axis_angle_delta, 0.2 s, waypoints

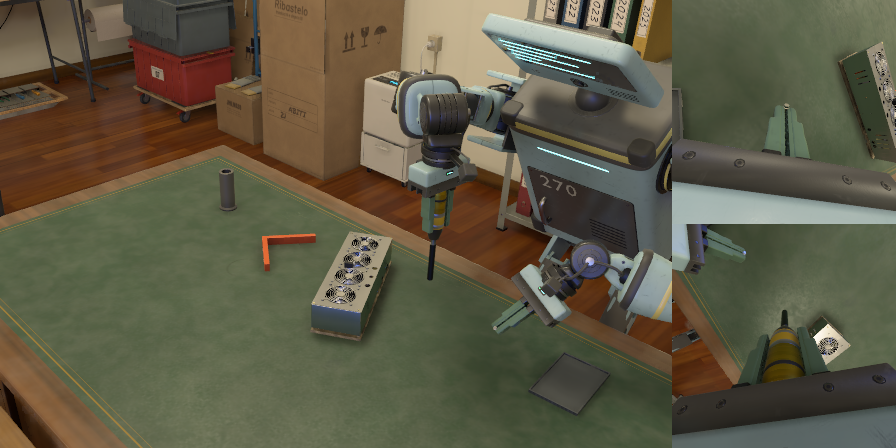R 595 -36 276, 0 3 -100, 100 -9 -1, 32. L 533 93 79, 54 -46 -70, -19 -88 43, 2. Base. Camera 1561 674 918, -62 -62 -48, -72 70 2

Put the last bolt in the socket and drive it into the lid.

right position: 0.6 0.8 -0.9; rotation: 0.13 -0.99 -0.05 0.5; gripper: 0.0
left position: 2.5 -4.5 1.5; rotation: 0.02 -0.90 -0.44 19.3; gripper: 0.0
base: 0.0 0.0 0.0
